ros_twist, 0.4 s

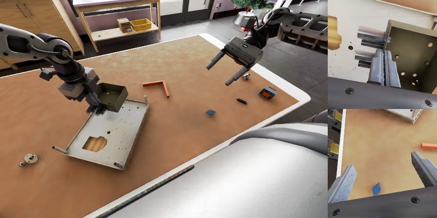R 342 -367 971, -3 76 -65, 100 8 5, 90. L 482 92 888, 1 -1 -100, 78 -62 2, 0. Base. Head -25 54. Camera 107 -31 1238, 53 -25 -81, -42 -91 0

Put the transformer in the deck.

right_twist: {linear: {x: -0.052, y: -0.212, z: -0.086}, angular: {x: -0.62, y: -0.04, z: 0.06}}
right_gripper: {position: 0.095}
left_twist: {linear: {x: 0.002, y: 0.004, z: -0.100}, angular: {x: 0.02, y: 0.01, z: 0.00}}
left_gripper: {position: 0.001}
cmd_vel: {linear: {x: 0.000, y: 0.000}, angular: {z: 0.000}}
head: {pan: 0.00, tilt: 0.00}
